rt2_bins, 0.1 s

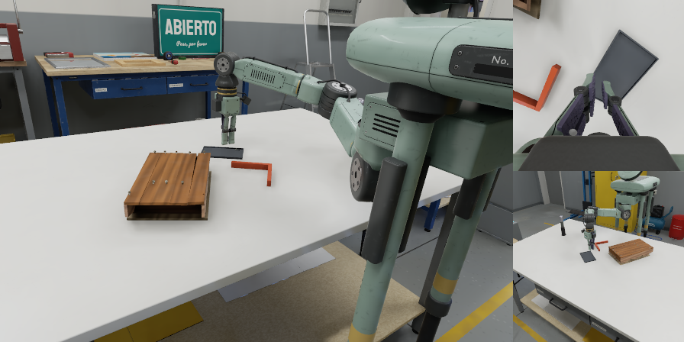R 832 21 70, -1 -1 -100, 100 -8 -1, 11. Base. Camera -174 598 460, 75 -53 -40, -56 -83 5

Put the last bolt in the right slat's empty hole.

0 133 120 125 129 127 115 232 128 128 128
